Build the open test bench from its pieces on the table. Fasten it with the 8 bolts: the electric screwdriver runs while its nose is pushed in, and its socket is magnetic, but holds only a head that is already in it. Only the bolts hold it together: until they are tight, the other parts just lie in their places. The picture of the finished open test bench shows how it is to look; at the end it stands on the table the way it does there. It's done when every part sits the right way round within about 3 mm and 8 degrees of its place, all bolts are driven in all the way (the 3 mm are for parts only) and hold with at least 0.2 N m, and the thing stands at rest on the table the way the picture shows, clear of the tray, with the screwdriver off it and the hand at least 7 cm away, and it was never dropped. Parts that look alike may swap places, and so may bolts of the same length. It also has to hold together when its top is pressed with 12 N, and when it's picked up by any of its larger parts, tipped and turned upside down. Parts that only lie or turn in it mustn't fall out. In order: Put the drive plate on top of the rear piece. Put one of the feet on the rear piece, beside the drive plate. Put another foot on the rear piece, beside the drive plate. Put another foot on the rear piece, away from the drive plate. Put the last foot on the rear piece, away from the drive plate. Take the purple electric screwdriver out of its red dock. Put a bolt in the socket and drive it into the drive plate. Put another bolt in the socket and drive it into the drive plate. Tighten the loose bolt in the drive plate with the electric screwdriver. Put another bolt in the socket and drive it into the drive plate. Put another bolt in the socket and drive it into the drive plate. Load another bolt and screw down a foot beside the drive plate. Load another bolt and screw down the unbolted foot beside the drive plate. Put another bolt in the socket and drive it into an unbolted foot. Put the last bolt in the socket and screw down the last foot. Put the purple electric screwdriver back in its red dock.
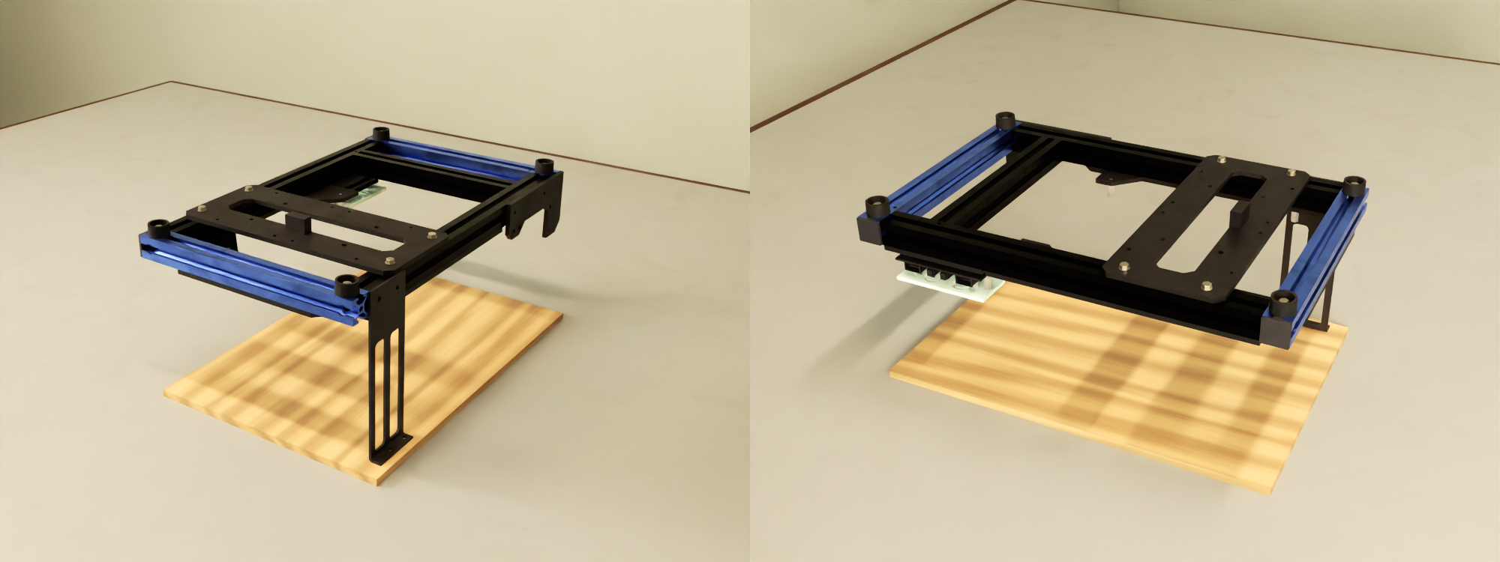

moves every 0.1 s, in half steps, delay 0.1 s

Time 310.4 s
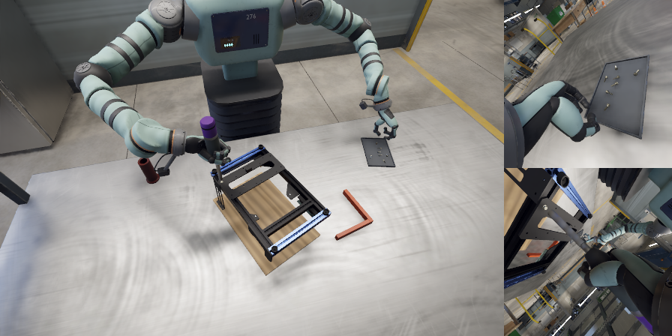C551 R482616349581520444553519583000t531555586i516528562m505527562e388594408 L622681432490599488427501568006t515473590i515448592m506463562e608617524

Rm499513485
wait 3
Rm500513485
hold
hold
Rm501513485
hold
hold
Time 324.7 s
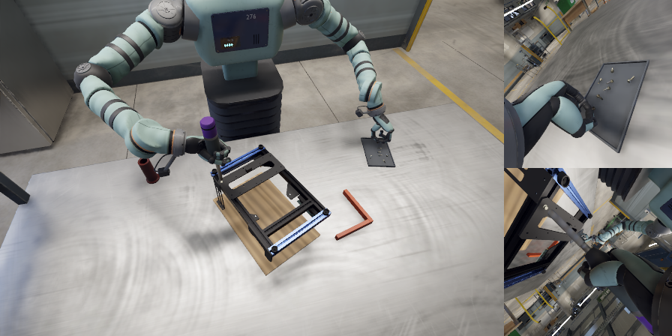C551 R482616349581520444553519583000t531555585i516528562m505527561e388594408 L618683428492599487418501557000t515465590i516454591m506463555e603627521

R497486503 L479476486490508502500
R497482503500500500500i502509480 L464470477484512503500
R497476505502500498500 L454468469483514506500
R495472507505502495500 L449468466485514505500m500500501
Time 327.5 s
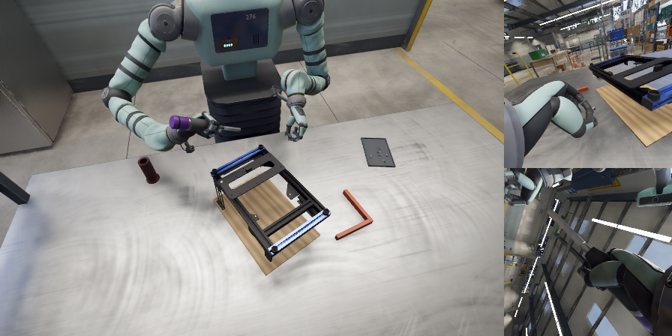C551 R473614369573497432547430553000t531555585i516528562m504527562e380629438 L525652402462581454444519580000t515465589i516454591m506463556e566655495

R496520519515504482500 L428486508e455506473
R500520520513504485500t497507496 L429488504e469500462
R506520517511504487500 L433488501
R510516518508504492500 L440486499e451502474
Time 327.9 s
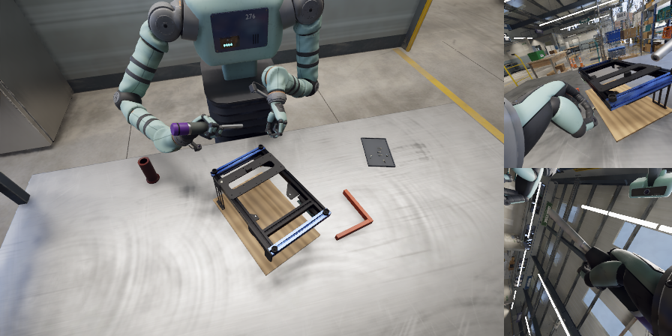C551 R472619373570495429539420545000t531555585i516528562m505527562e384638446 L511650404462581454444519580000t515465589i516455591m506463556e555657489

R512512518505502495500 L450486497
R514508515503500497500 L464488494
R515504511 L476490493
R512500508 L489492496
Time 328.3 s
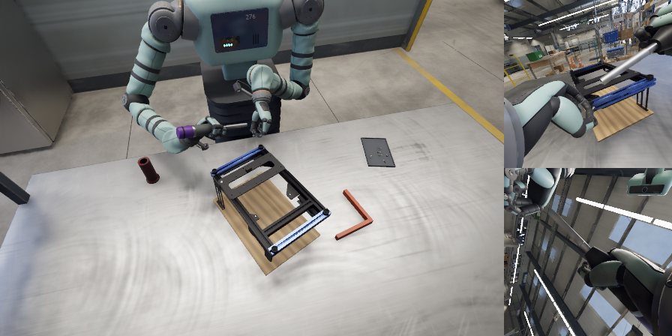C551 R474624377568494427534415539000t531555585i516528562m505527562e388642451 L497647402462581455444519580000t516465589i516455591m506463556e545657485

R508498506 L496494499
hold
hold
hold
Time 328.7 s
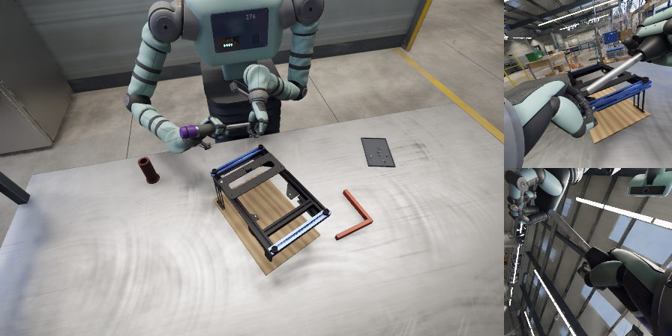C551 R476624377568494427534414539000t531555585i516528562m505527562e388643451 L496646401462581455444519581000t516465589i516455591m506463556e543657483

Rm499513485 Lt499499499
hold
hold
hold
hold
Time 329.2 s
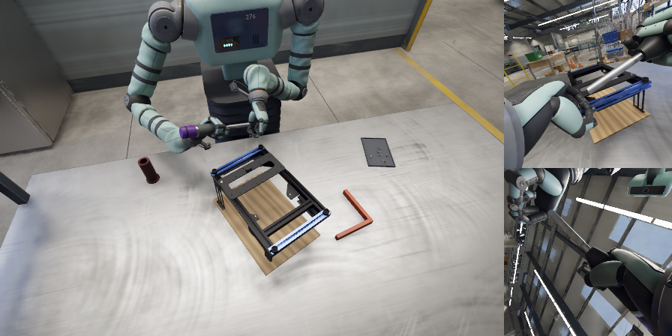C551 R476624377568494427534414539000t531555585i516528562m504527562e388643451 L496646401462581455444519581000t515465589i516455591m506463556e543657483

hold
Rm500512485
Rt497506496
Rm501512485
Ri501509481
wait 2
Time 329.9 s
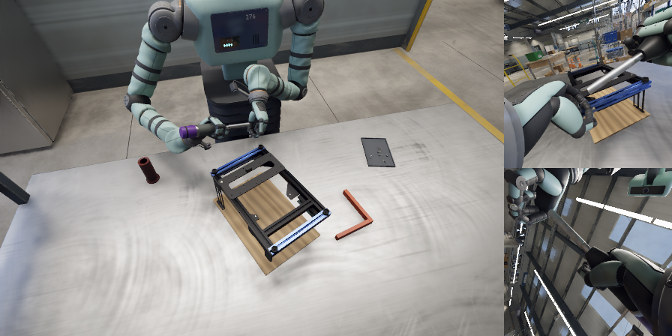C551 R476624377568494427534414539000t531555585i516528562m505527562e388643451 L496646401462581455444519581000t515465589i516455591m506463556e543657483

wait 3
Lt501498500
Ri502509481
hold
hold
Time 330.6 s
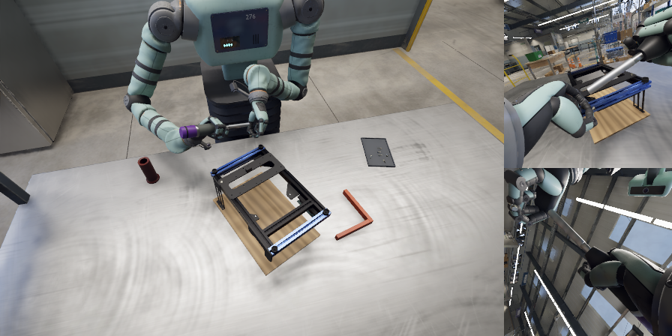C551 R476624377568494427534414539000t530555585i516528562m505527562e388643451 L496646401462581455444519581000t515465590i516454591m506463556e543657483

hold
Lt500499499
Rt498506496
hold
hold
